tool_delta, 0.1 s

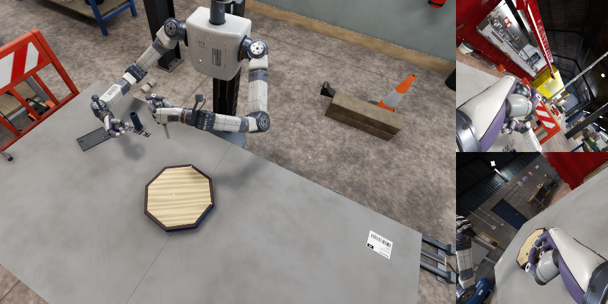R -428 885 675, 99 4 -17, -17 0 -99, 0, tips 18 39 106, 20 51 107, 7 45 63, -10 43 56, -22 42 51. L -262 631 634, -71 -6 70, 69 15 71, 0, tips 37 -65 101, 20 -35 72, 5 -33 72, -9 -29 68, -21 -28 67. Base. Camera 1048, 4 84 54, 100 -5 0

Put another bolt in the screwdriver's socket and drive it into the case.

R516499532500518499500t500503499i501496498m500500500r500500500l501499501 L501500500500499500500t497494497i502492483m500489483r498487487l499487478 B500500500
